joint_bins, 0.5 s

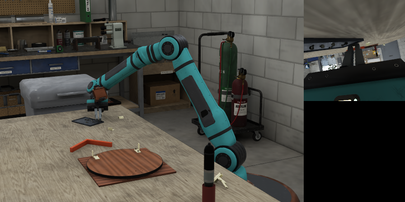R joints 55 25 97 42 100 -138, 564 -461 24, 23 82 -53, -96 27 1, 6. Camera 1220 1724 644, -39 -89 -23, -91 41 -2

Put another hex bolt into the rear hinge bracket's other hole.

108 101 139 118 106 147 8
